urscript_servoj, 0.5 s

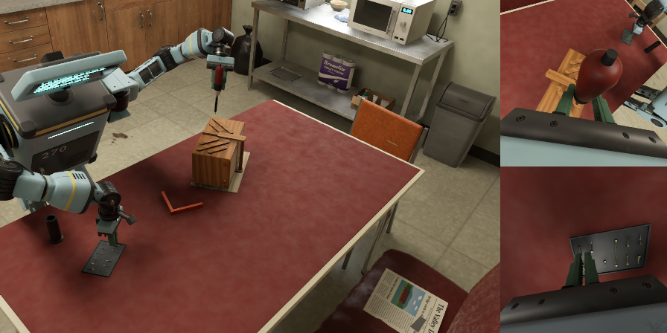R joints 134 16 -122 100 99 -61 -139, 481 -62 36, 0 0 -100, 59 -81 0, 6. L joints 103 110 -43 88 133 -99 -49, 320 578 374, 41 -48 -77, -72 -70 6, 33. Torso joints 359. Base. Camera 1483 -586 1174, -51 63 -59, 73 68 8
servoj([2.3366, 0.2779, -2.1279, 1.7400, 1.7359, -1.0613, -2.4176]) # right
rq_move(241) # right
servoj([1.7903, 1.9187, -0.7572, 1.5440, 2.3144, -1.7351, -0.8576]) # left
rq_move(179) # left
set_torso([0.359])
set_base([0.000, 0.000, 0.0000])

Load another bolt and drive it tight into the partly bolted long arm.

servoj([2.3360, 0.2784, -2.1281, 1.7392, 1.7356, -1.0611, -2.4190]) # right
rq_move(236) # right
servoj([1.9452, 2.1124, -1.0286, 1.5447, 2.3999, -1.6704, -1.0815]) # left
rq_move(203) # left
set_base([0.000, 0.000, 0.0001])
